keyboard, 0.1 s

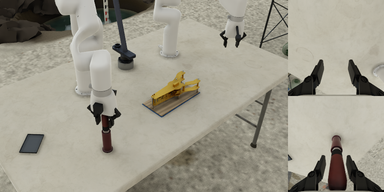R -151 848 950, 0 100 0, 94 0 -33, 51. L 530 829 1625, 0 100 0, -100 0 -1, 60. Camera 1020, 1 60 80, 100 -2 0

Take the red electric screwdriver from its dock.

-
